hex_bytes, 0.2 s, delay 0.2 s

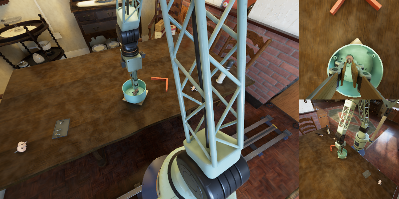R -100 584 580, 0 100 0, 41 0 -91, 16. Base. Camera 670, 0 79 61, 100 0 0

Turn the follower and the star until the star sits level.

8048107F97FA808528E97800800800
